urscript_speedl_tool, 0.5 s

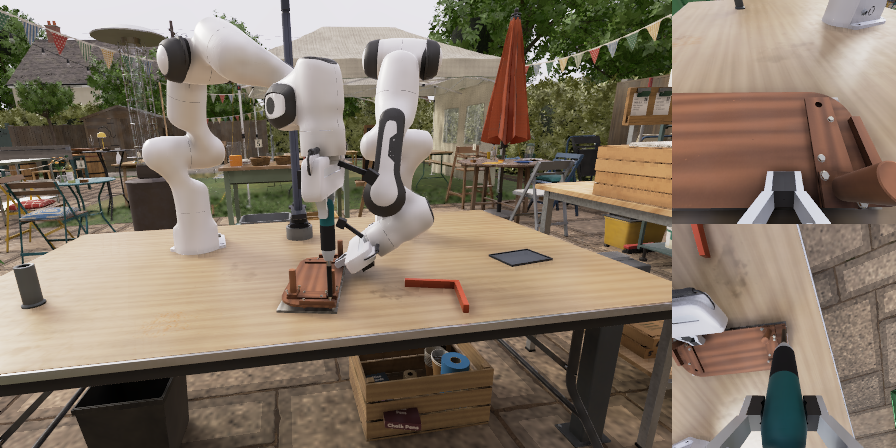R -24 149 699, 1 100 0, -22 0 -98, 31. L 0 346 916, -85 52 8, 10 1 99, 0. Camera 380, -1 25 97, 100 3 0

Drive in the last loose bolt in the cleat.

speedl(in_tool([-0.001, 0.000, 0.003, 0.00, 0.00, 0.05]), a=5) # right
rq_move(186) # right
speedl(in_tool([0.000, 0.000, 0.000, 0.00, 0.00, 0.00]), a=5) # left
rq_move(255) # left
